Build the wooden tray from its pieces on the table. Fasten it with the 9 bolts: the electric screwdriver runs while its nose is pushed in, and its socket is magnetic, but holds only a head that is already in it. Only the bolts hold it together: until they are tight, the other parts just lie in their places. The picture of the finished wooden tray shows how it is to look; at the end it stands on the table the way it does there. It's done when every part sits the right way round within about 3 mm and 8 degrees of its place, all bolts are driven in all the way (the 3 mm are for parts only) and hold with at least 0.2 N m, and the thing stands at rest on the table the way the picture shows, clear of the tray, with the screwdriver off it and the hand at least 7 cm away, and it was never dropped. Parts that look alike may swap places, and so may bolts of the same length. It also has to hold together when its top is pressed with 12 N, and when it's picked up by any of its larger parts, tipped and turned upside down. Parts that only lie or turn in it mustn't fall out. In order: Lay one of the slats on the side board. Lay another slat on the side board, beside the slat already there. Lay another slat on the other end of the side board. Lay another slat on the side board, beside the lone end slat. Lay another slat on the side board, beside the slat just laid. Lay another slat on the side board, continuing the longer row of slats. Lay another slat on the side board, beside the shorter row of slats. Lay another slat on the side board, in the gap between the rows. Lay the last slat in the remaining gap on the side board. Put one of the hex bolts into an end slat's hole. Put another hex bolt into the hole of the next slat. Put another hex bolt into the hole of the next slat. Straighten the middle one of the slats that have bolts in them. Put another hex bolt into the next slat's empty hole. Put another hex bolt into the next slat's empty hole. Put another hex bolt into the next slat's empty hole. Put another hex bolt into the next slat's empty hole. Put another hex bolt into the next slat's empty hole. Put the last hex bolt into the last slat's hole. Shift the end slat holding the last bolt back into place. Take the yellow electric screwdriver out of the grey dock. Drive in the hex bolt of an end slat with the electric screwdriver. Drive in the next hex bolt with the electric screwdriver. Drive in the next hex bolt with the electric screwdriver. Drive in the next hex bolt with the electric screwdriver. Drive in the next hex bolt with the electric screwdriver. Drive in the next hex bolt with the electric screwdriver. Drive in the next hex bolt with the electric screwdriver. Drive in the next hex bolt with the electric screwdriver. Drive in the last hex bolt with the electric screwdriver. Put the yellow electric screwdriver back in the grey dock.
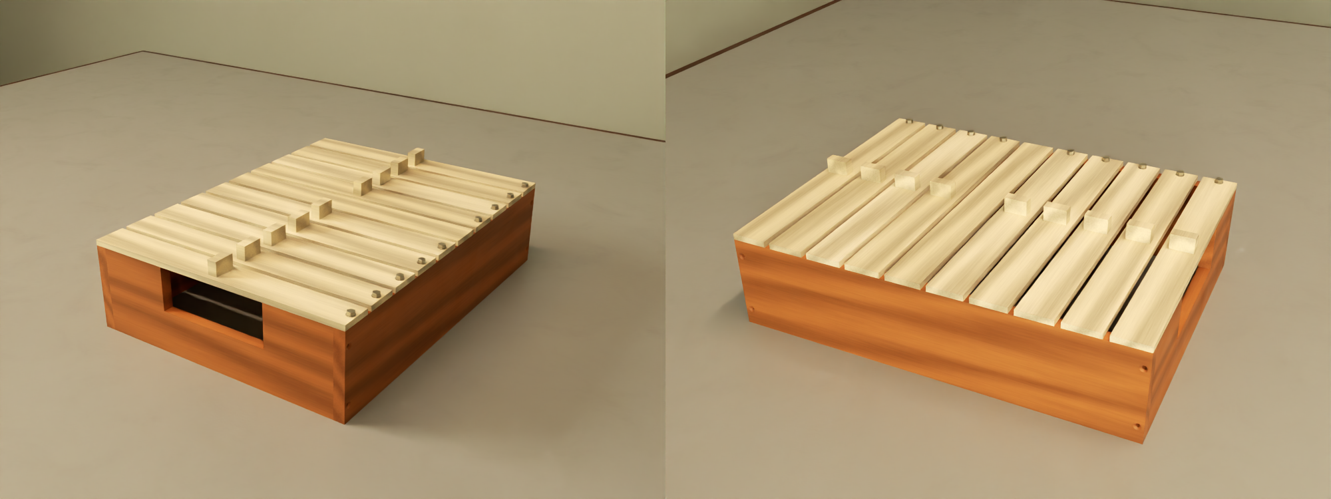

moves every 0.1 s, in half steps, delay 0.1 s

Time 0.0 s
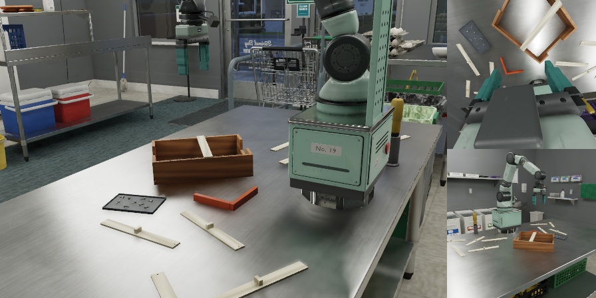C518 R479543574500600500552500585094e548447554

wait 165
R500500500500500500460
R499482498500498500460
R499458492500496500460
R493450466500492500500
R486460434500486500460
R484476409500482500460
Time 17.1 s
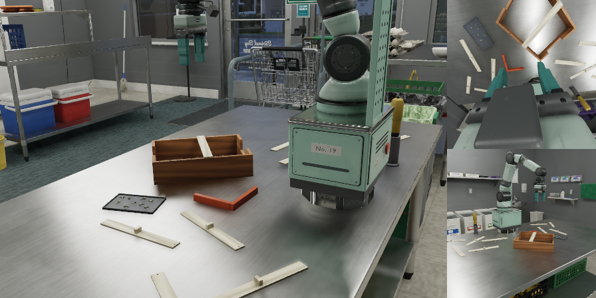C518 R477535567500600500547500588051e551445551

R485490396500478500473
R489502394500476500500
R493508395500474500500
R500520396500472500500
R507534402500470500500
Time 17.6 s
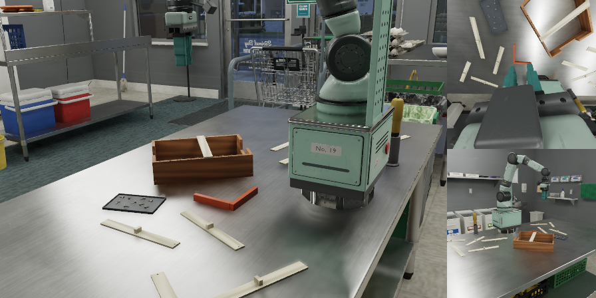C518 R474536539500600501526499597024e550445545

R511548407499468498500
R512558413498468501500
R513566423498470501500
R517574430500468500500
R519580436500468500500
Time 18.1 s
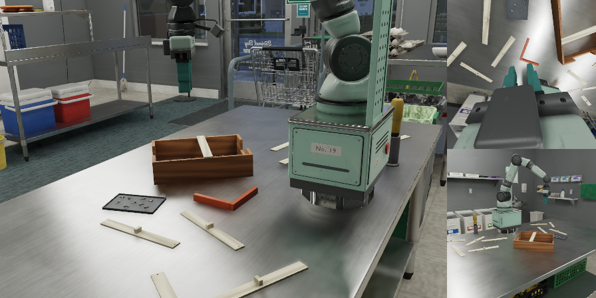C518 R478552517500600501497499600024e542448539

R519584440498468501500
R519586442498468501500
R519590442500468500500
R521590446500470500500
R521590452500470500500
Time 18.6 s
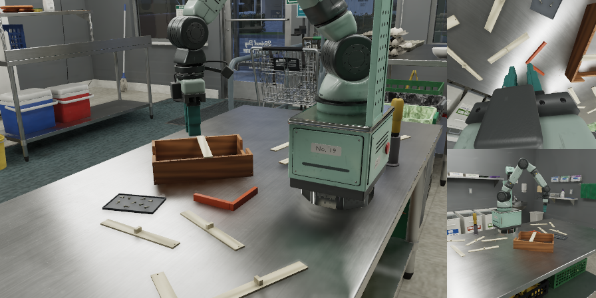C518 R482575502500600501469500595024e529457532

R523594456500472500500
R518594460498474501500
R516596465498476501500
R516600470500476500500
R512592478500480500500
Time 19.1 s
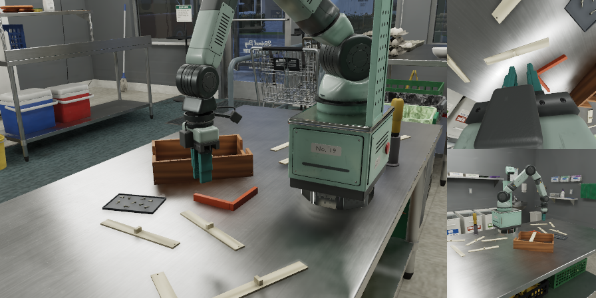C518 R487600492501600501447500585024e516471520

R508586484500484500500
R505568491499490503500
R504554494
R501530497
R499512498500500500500
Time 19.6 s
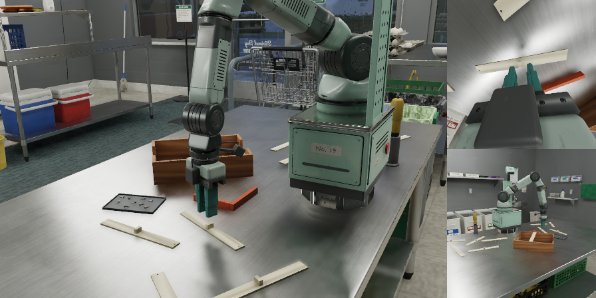C518 R489617489500600500440500580024e510483511

hold
hold
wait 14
R500502500
R504516498
R508530499500498500500
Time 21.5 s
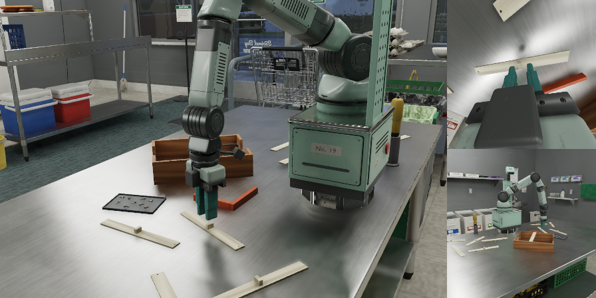C518 R489618489500600500440500580024e510483511

R508534499
R503528501
R500516500
R500506500
hold
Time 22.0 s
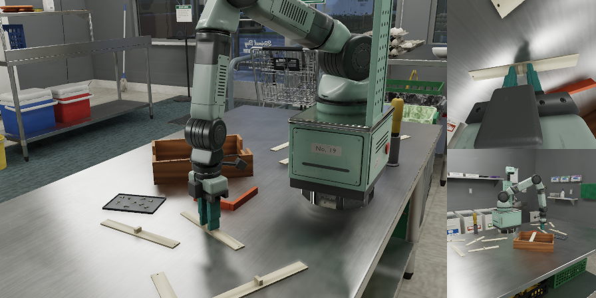C518 R490624489500600500439500579024e508488508

R500500500500500500476
hold
hold
hold
hold
hold
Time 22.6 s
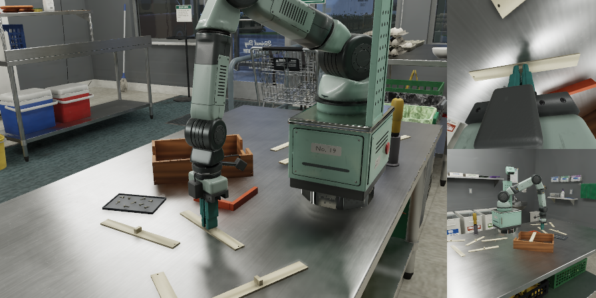C518 R490624489500600500439500579007e508488508

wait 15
R500494500
R498472501500502500500
R496448506
R490428522500504500500
R482420540500508500500
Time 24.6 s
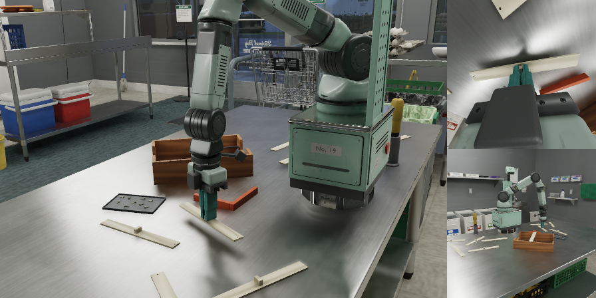C518 R489617490500600500440500580007e509484510

R471426562500510500500
R465444577501510497500
R458456587501512497500
R455462590500514500500
R456472592500514500500
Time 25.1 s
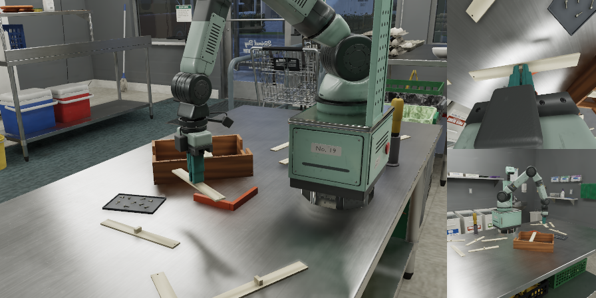C518 R481601508501600500448500586007e513471530

R453478595500514500500
R454484597500514500500
R454486597500514500500
R456492596500514500500
R456496596501514502500
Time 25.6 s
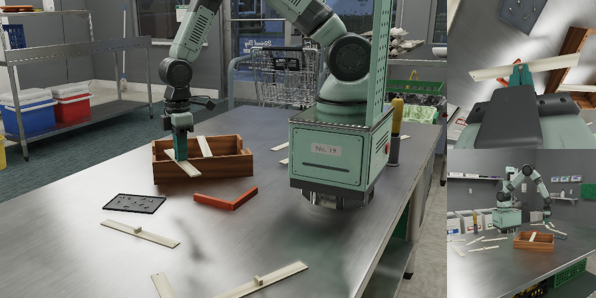C518 R468596536501600500461501592007e513471552

R454498597501514502500
R452500598502514499500
R453498595502514499500
R454498593500514500500
R453500600501514502500
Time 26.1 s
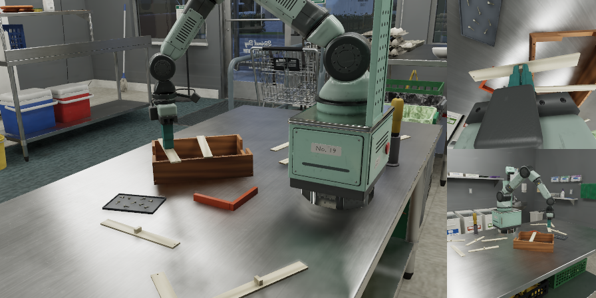C518 R456595561501600500473500596007e512477566

R455504601500512500500
R454504599500510500500
R457508589501510502500
R464520575501508502500
R474534558500506500500
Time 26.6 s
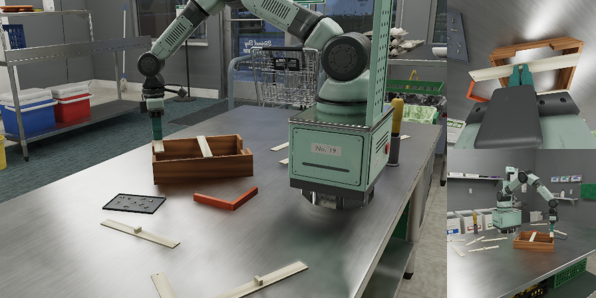C518 R445597586501600500482500598007e509488577

R485542532
R494540511
R496522502
R500506500
hold
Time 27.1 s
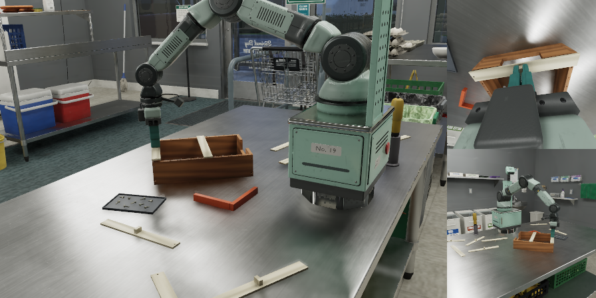C518 R443605590501600500483500599007e506496580

hold
R500500500
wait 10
R500502500503500501500
R502502499
R502504499
R500504500500502500500
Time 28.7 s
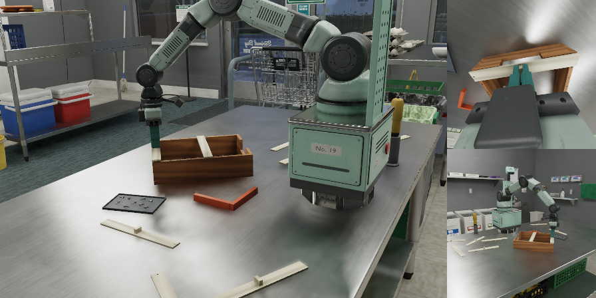C518 R443605590500600501483499599007e506495579

R500504500
R500504500
R500504500
R499504498
R499504498
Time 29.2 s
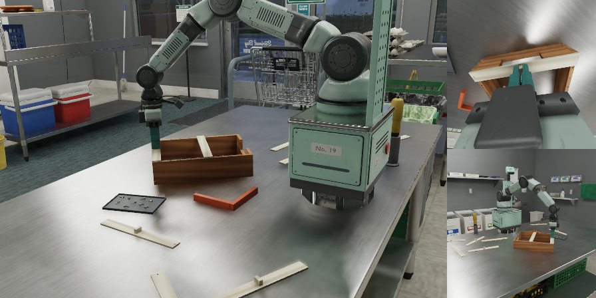C518 R443606590500600501484499599007e506496579

R499506498
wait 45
R499504498
R499502498500500500517
hold
hold
hold
